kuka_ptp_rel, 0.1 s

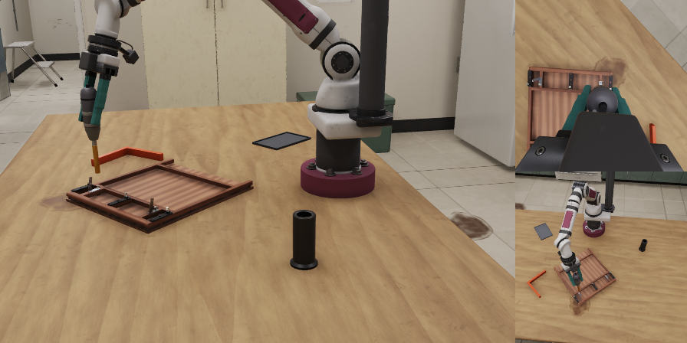R joints 9 40 74 2 63 -76, 543 -25 945, 27 22 -94, 64 -77 0, 35. Camera 360 1285 1254, -13 -94 -33, -99 14 -2

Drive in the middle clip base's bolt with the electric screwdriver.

PTP_REL {A1 -0.03, A2 0.47, A3 0.01, A4 0.28, A5 -0.56, A6 0.02}
GRIP(0.6)
